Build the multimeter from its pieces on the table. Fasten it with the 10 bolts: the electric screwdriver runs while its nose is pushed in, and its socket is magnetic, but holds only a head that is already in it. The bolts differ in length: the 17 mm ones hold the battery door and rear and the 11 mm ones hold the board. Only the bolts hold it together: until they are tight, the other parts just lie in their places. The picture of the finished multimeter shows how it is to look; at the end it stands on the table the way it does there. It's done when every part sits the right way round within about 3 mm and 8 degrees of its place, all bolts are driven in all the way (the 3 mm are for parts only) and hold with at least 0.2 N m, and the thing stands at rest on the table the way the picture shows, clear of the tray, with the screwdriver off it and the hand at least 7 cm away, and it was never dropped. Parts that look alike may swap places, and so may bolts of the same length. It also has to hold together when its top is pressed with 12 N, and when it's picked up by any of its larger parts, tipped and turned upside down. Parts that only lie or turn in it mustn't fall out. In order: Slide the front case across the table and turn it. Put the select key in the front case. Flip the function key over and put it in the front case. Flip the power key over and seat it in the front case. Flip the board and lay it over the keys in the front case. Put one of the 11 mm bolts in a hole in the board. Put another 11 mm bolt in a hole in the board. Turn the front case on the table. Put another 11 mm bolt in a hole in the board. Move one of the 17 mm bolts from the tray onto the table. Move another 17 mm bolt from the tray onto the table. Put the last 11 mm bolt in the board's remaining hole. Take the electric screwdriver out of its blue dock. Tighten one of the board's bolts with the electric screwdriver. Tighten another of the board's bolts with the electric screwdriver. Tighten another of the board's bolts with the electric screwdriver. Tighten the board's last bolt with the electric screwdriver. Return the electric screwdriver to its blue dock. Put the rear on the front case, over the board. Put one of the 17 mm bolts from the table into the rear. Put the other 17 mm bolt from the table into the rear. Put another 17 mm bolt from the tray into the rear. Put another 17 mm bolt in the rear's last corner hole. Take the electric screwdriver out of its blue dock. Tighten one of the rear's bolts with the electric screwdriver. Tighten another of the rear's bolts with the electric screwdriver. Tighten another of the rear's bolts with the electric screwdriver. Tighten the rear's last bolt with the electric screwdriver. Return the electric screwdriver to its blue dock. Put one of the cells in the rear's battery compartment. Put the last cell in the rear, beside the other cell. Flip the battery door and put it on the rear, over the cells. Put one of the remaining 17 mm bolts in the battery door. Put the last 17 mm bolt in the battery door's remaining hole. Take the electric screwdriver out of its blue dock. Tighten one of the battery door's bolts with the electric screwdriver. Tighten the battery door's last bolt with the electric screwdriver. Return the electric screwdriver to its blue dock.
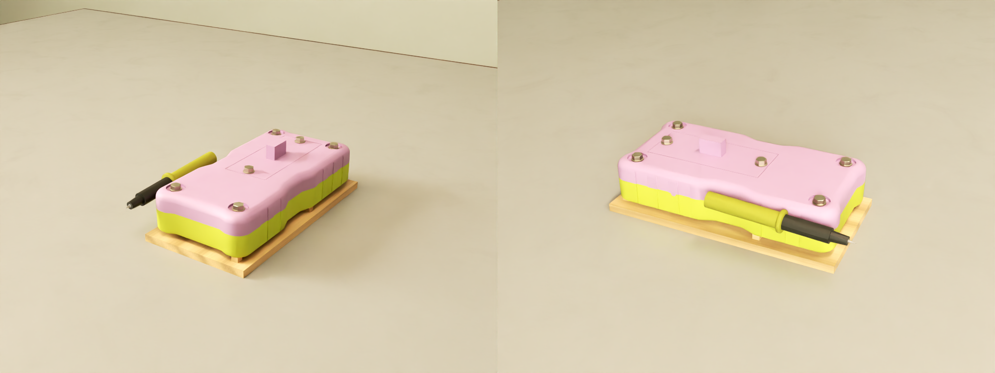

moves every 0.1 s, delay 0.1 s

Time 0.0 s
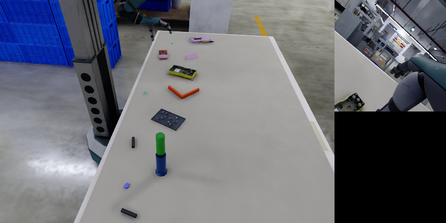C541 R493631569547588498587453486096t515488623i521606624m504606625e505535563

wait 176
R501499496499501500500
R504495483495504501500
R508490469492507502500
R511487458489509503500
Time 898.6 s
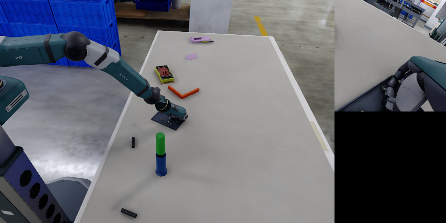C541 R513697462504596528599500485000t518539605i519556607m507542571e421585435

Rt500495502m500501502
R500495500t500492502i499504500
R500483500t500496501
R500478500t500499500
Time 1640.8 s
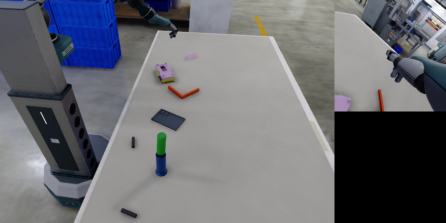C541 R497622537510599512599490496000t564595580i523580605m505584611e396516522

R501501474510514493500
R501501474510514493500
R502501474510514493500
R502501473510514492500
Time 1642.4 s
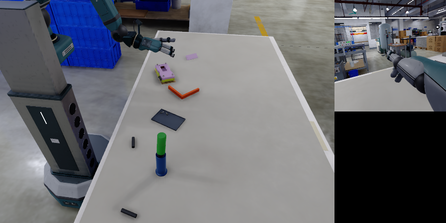C541 R502622495572559536557478421000t564595580i523580605m505584611e404523506

R502502473512509488500
R503503472511509488500
R503503472511508487500
R502503471512508487500
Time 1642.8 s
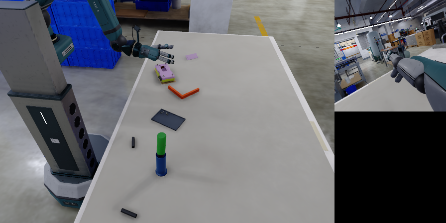C541 R504622484585540534543484411000t564595580i523580605m505584611e410529501

R503503471512507487500
R503503471512507486500
R503503472511506486500
R503503473510505487500
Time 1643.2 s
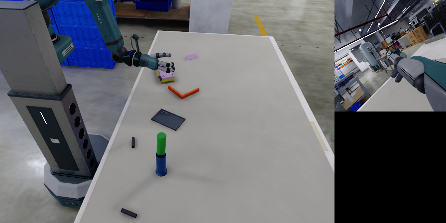C541 R505623472594517530531493405000t564595580i523580605m505584611e415537495

R502502478508504489500
R500501487505502494500
hold
hold
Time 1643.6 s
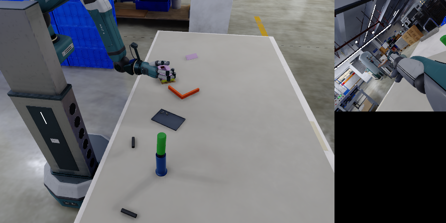C541 R506623464597500526526500403000t564595580i523580605m505584611e419544490

hold
hold
B496500500
B487500500
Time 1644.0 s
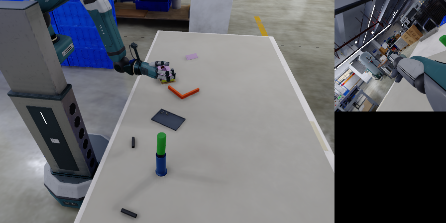C541 R506623464597500526526500403000t564595580i523580605m505584611e419544490

B476500500
B466500500
B456500500
B448500500
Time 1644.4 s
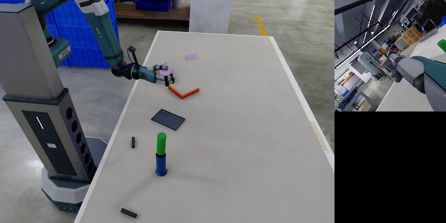C541 R504623453597500526526500403000t564595580i523580605m505584611e417544482

B441500500
B436500501
B432500501
R500500500 B430500501
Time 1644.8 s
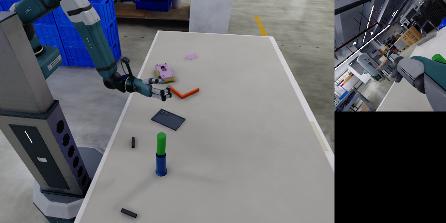C541 R501623432597500526526500403000t564595580i523580605m505584611e414544458

B429500500
R500500500 B430500500
B432500500
B436500501
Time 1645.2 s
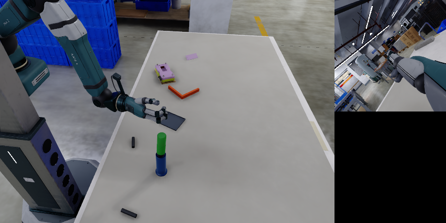C541 R497623400597500526526500403000t564595580i523580605m505584611e410544429

B442500501
B449500500
B457500500
B466500500
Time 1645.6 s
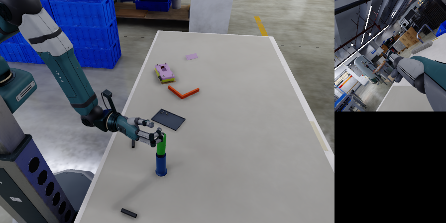C541 R493623377597500526526500403000t564595580i523580605m505584611e406544405

B477500500
B488500500
hold
hold
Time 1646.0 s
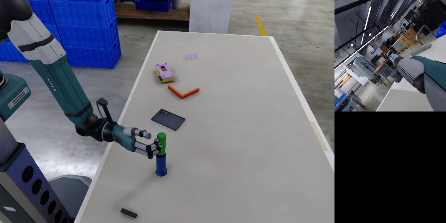C541 R492623368597500526526500403000t564595580i523580605m505584611e404544395

hold
hold
hold
hold
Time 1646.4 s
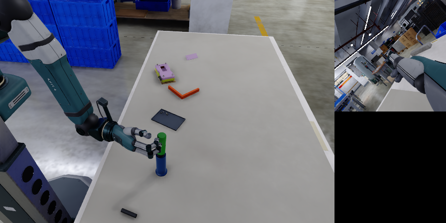C541 R492623369597500526526500403000t564595580i523580605m505584611e404544395

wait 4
R500501500
R500509500
R500520500
R500532499
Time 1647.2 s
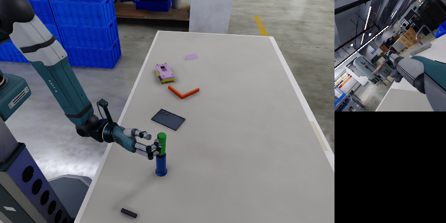C541 R492625369597500526526500403000t564595580i523580605m505584611e405545395

R500540499
R500537499
R499529500
R499517500
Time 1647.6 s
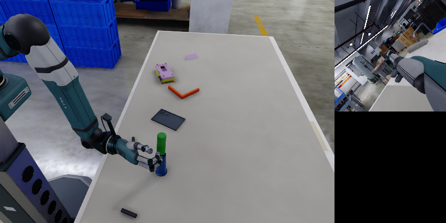C541 R492640368597500526526500403000t564595580i523580605m505584611e411557392

hold
hold
hold
hold
hold
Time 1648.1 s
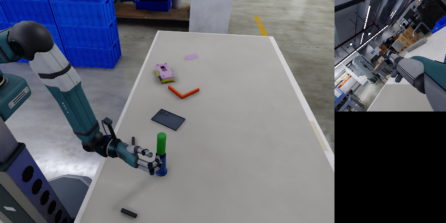C541 R492643368597500526526500403000t564595580i523580605m505584611e412561392

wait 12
R501501501
R505506507500498500500
R512512515500497500500
R519513525500495500500
R523509532500493500500
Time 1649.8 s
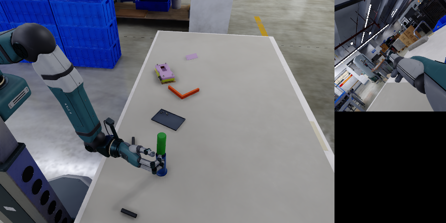C541 R494645371596500528528500404000t564595580i523580605m505584611e414564393

R520504533500494500500
R514501529500494500500
R509500524500496500500
R506499521500496500500
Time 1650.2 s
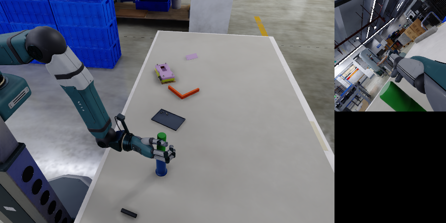C541 R503648384593500536536500407000t564595580i523580605m505584611e417567399

R504499518500497500500
R503500515500497500500
R502500509
R501500504
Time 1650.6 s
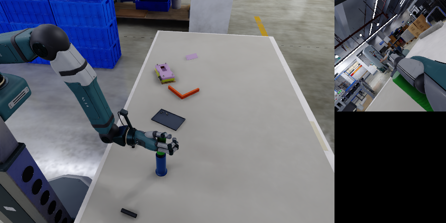C541 R504648391592500540540500408000t564595580i523580605m505584611e418567403

hold
Ri499487493m500486492
hold
Ri499488492m500486491
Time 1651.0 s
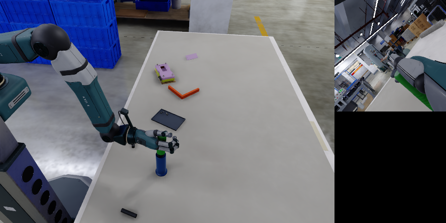C541 R505648393591500541541500409000t564595580i523576603m505580609e418567404

Ri500497498m500497498
Rt499501500i500497498m500497497
Rt501500500m500498499
Ri500492490m500490489
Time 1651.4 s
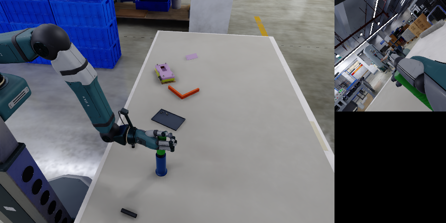C541 R505648393591500541541500409000t564596580i522565596m505567601e418567404

Ri500494493m500493492
Ri500498498m500498498
Ri500498498m500498498
hold
Ri500498497
